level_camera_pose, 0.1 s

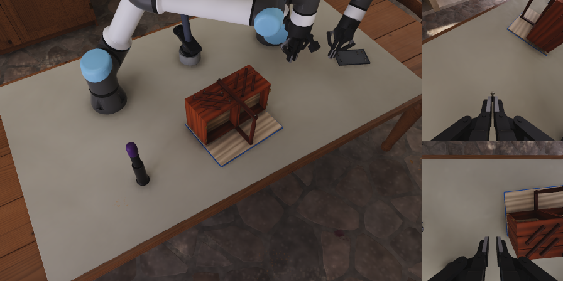R 291 841 919, 0 100 0, -87 0 -50, 13. L 512 986 1093, -35 83 -43, -92 -20 34, 3. Camera 1119, 0 83 55, 100 0 0
R573710480500600500413500450013 L628747523465583457408480534003

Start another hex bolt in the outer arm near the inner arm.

R573710480500600500413500451013 L618742516452571449415478548004
